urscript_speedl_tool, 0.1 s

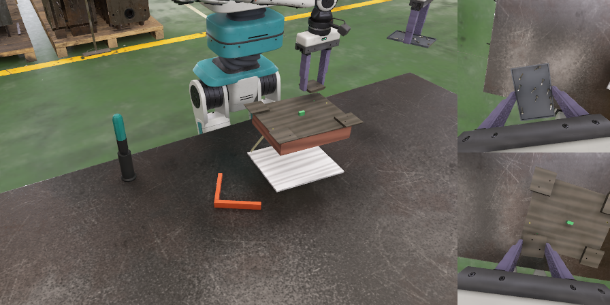R 258 570 1135, 0 100 0, -86 0 -51, 58. L 666 525 1425, 0 100 0, -63 0 -78, 96. Base. Camera 802, 0 59 81, 100 0 0

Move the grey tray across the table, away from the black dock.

speedl(in_tool([-0.015, -0.071, 0.073, -0.06, -0.03, 0.38]), a=5) # right
rq_move(159) # right
speedl(in_tool([0.000, 0.000, 0.000, 0.00, 0.00, 0.00]), a=5) # left
rq_move(84) # left
set_base([0.000, 0.000, 0.00])
